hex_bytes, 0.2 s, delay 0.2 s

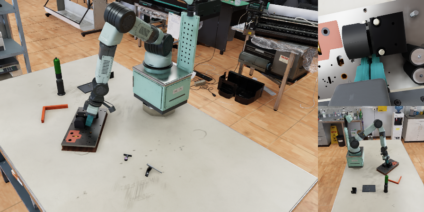R -303 877 1177, -31 95 1, 3 0 100, 6. Camera 933, 3 54 84, 100 -5 0

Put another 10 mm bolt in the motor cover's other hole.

80080D80F800800800FF6
